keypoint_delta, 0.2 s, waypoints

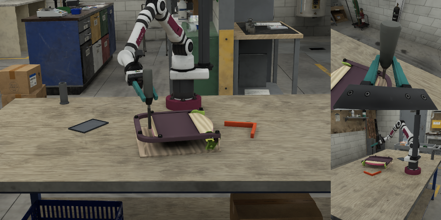R -68 422 1524, 36 41 -83, -92 0 -40, 34. Camera 635, -1 29 96, 100 3 0

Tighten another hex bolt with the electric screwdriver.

R470498519463499484524499512
